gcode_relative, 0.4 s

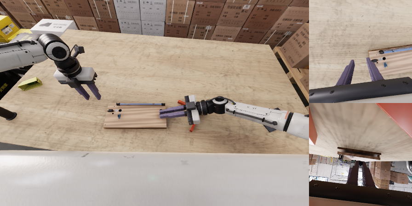R 401 -34 50, -1 94 -34, -100 -1 0, 12. L 460 300 108, 0 0 -100, 1 -100 0, 44. Base. Camera 138 1 588, 52 1 -86, 1 -100 0

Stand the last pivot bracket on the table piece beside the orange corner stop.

T1 G91 G1 X0.3 Y-0.6 Z-2.9 A0.0 B0.0 C0.0 S10.2
